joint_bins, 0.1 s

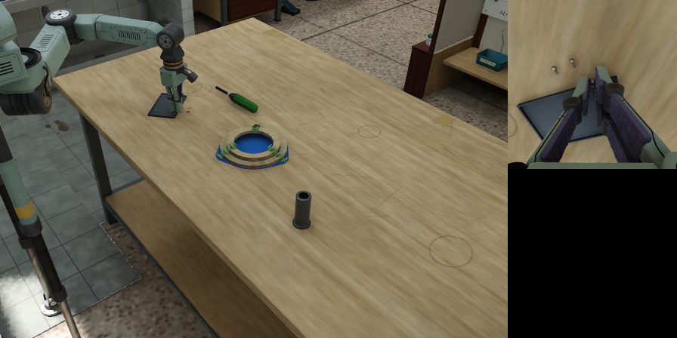R joints -56 96 88 113 84 90 10, 681 -9 33, 0 0 -100, -92 -38 0, 6. Torso joints 578. Base. Camera -43 -1311 927, 49 61 -62, 78 -63 0

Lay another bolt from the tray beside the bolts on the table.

132 128 130 126 128 127 111 0 128 128 128 128
